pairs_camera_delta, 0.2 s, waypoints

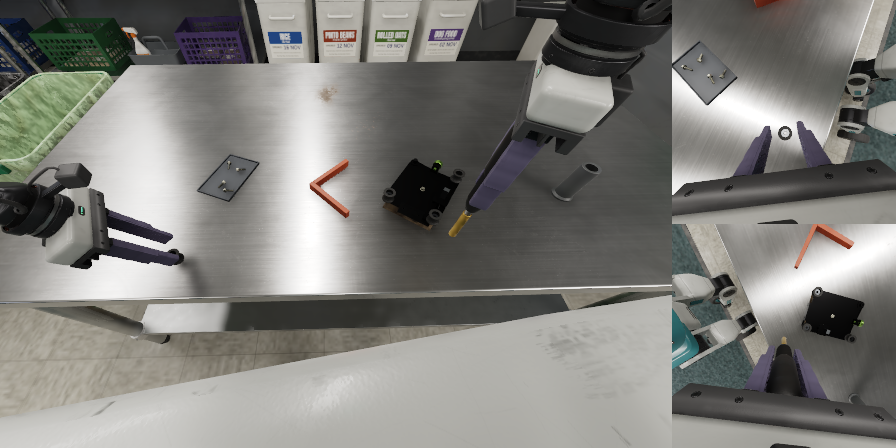R 211 -49 352, 0 56 83, 48 -73 49, 34. L -337 48 495, 33 35 88, 52 71 -48, 47. Camera 483, 0 -56 -83

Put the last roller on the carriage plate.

R: position x=+0 y=-1 z=-1 grip=-10 | L: position x=-1 y=+10 z=+14
